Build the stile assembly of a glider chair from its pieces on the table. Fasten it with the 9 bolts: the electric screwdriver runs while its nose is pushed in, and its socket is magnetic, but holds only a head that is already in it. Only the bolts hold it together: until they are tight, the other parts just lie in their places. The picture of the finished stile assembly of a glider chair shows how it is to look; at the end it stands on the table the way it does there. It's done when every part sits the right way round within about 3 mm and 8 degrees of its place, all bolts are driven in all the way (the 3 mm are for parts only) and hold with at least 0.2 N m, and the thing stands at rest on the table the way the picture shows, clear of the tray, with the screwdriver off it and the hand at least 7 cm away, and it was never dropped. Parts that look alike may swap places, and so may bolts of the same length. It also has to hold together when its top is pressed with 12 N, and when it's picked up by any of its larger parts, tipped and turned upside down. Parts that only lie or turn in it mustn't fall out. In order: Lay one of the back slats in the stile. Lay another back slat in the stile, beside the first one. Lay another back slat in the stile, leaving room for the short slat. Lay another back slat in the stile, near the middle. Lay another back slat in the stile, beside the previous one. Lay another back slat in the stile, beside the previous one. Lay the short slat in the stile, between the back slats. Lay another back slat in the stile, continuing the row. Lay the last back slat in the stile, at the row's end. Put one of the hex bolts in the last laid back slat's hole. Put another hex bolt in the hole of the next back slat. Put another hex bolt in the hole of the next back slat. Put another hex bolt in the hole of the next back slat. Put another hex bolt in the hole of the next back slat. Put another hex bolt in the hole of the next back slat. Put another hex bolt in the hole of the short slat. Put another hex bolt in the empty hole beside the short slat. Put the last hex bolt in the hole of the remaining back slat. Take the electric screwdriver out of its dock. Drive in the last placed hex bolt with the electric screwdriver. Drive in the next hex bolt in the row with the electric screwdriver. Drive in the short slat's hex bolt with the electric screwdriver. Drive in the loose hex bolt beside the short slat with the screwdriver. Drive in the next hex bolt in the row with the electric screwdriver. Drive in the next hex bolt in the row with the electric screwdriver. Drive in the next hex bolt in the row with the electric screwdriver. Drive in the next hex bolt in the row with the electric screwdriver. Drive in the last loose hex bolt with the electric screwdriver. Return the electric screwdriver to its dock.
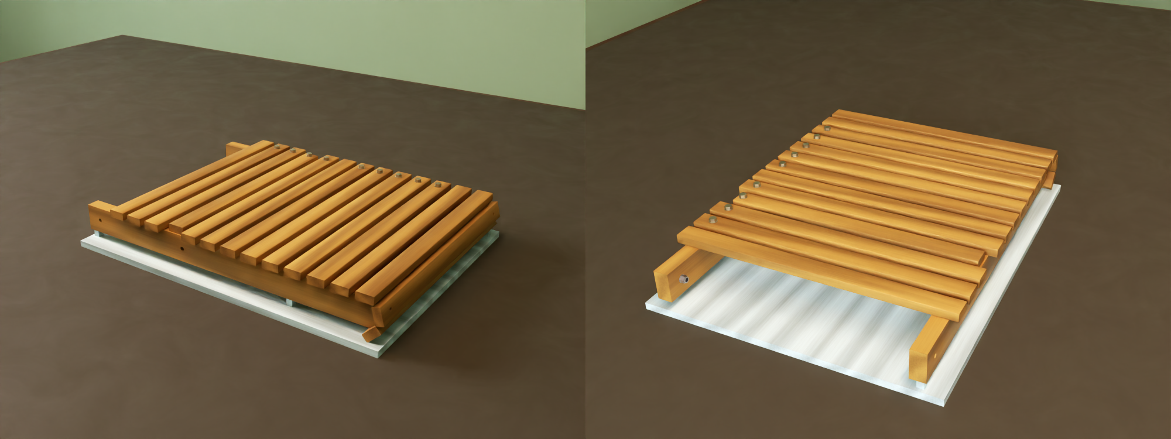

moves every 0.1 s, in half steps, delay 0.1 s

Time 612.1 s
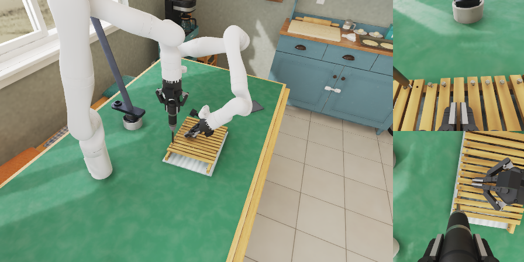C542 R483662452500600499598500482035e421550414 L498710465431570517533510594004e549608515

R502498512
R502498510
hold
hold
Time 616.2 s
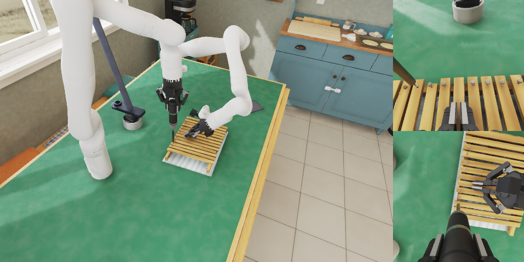C542 R483662454500600499598500482035e423551414 L498710465431570517533510594004e549608515

hold
hold
hold
hold
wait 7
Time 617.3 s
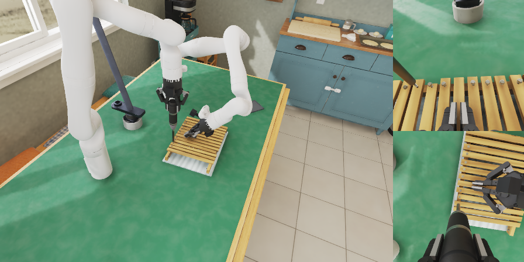C542 R483662454500600499598500482035e423551414 L498710465431570517533510594004e549608515

hold
hold
hold
hold
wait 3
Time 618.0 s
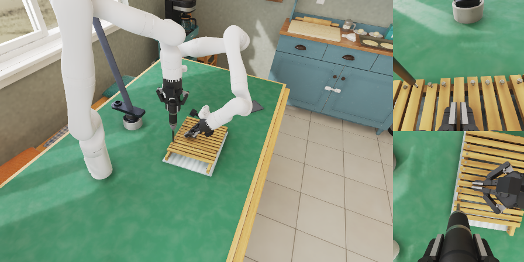C542 R483662454500600499598500482035e423551414 L498710465431570517533510594004e549608515

hold
hold
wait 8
R500500500
hold
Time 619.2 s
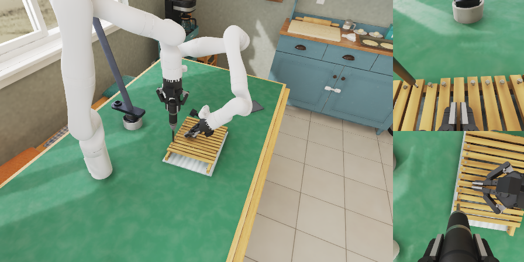C542 R483662454500600499598500482035e423551414 L498710465431570517533510594004e549608515

R500502500
R502502499
hold
R500502500
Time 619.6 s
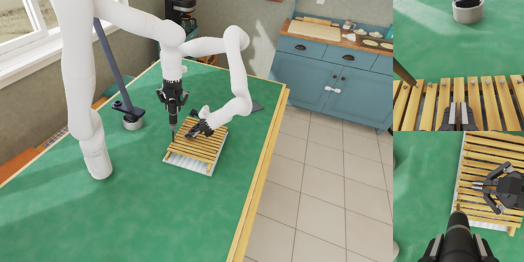C542 R483663454500600499598500482035e423551414 L498710465431570517533510594004e549608515

hold
R501500502
R501500502
hold
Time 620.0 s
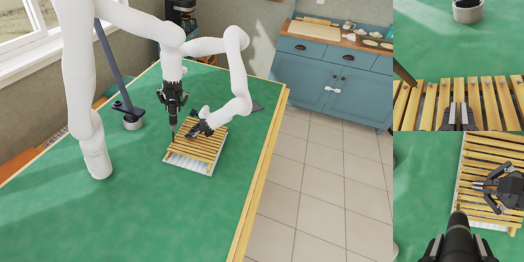C542 R483664454500600499598500482035e423551414 L498710465431570517533510594004e549608515

R500502500
hold
R500502500
R500502500
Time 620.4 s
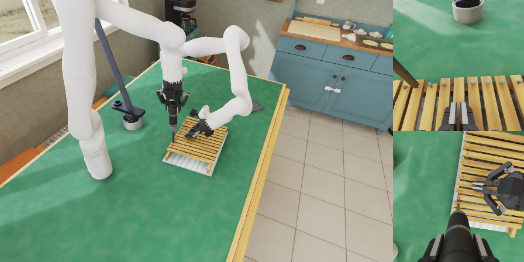C542 R483664454500600499598500482035e424551414 L498710465431570517533510594004e549608515

hold
hold
hold
hold
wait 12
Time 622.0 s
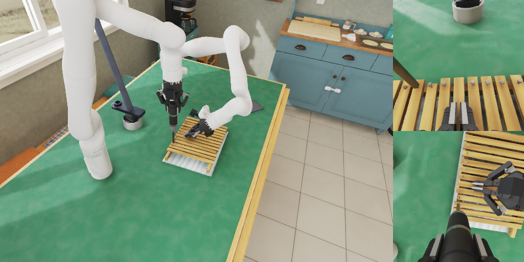C542 R483664454500600499598500482035e424551414 L498710465431570517533510594004e549608515

hold
hold
hold
hold
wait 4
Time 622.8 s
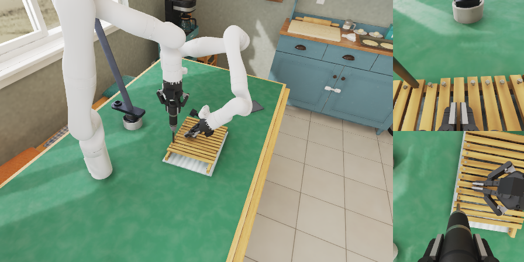C542 R483664454500600499598500482035e424551414 L498710465431570517533510594004e549608515

hold
hold
hold
hold
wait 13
